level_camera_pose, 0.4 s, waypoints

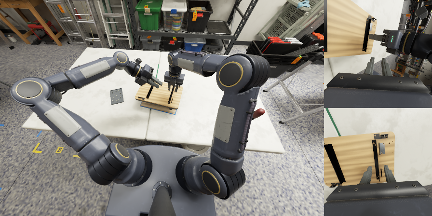R 72 539 477, 1 100 0, 96 -1 -28, 35. L -19 450 431, 78 62 -8, 61 -79 -6, 21. Base. Camera 695, 0 85 52, 100 0 0
R518635369501600500596499472035 L495612358578562492561421494021 B500500500

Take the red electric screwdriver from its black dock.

R518635369501600500596499472032 L495612358578561492561421494021
